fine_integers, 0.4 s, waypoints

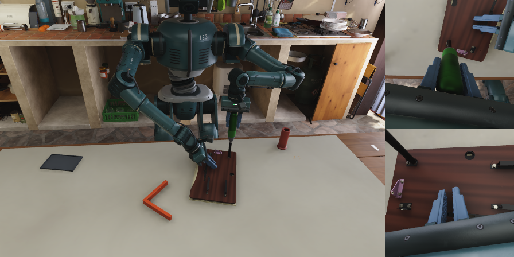R 435 82 791, 0 65 -76, 100 0 0, 12. L 377 164 957, 0 0 -100, -21 -98 -1, 32. Base. Camera 1277 -111 1543, -83 10 -55, 10 99 2
43503,8163,79067,-18157,-18084,-6717,1177,37660,16444,95698,-31183,3371,-57,3241,0,0,0

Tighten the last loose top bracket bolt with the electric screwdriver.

43499,8167,78771,-18189,-18108,-6705,1164,37657,16486,95145,-31186,3376,-54,13,-2,12,0
